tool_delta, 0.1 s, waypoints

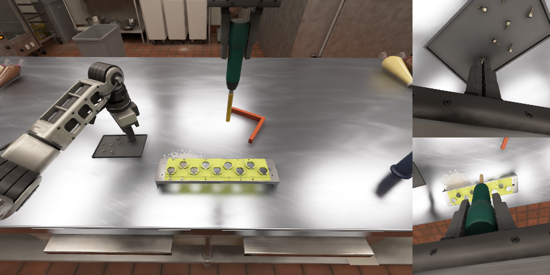R 57 129 362, -1 100 2, 100 1 0, 34. L -243 418 420, 0 100 0, -63 0 77, 2. Base. Head 0 45. Camera 435, 0 71 71, 100 0 0

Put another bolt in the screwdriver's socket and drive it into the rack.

R499499500499498501491 L496496480500495512502 B501500500 E499496
